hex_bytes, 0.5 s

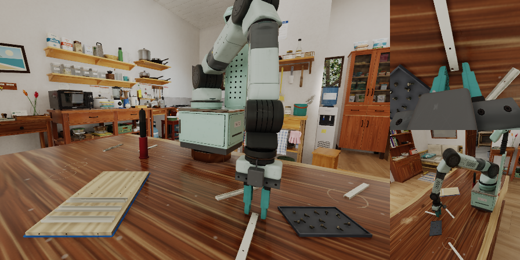R 148 254 384, 0 100 0, -88 0 48, 26. Camera 270, 0 16 99, 100 -1 0

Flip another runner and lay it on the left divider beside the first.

7FD7F68188027FC813C04
